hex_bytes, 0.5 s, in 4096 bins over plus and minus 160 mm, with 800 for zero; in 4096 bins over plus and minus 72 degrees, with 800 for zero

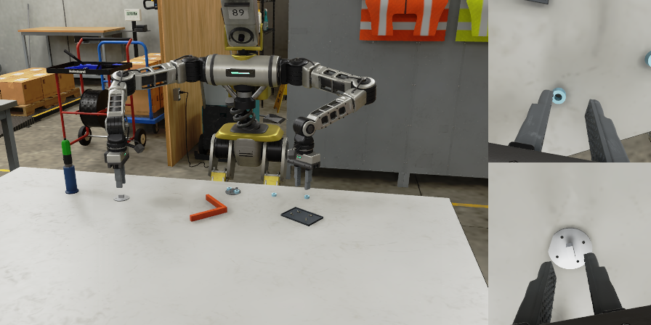R -441 635 1614, 0 100 0, -3 0 -100, 30. L 200 644 1603, 0 100 -1, -68 0 73, 34. Base. Camera 697, 0 33 94, 100 1 0

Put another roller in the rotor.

800800800800800800BA47A87748027FC7FF788B13800800800
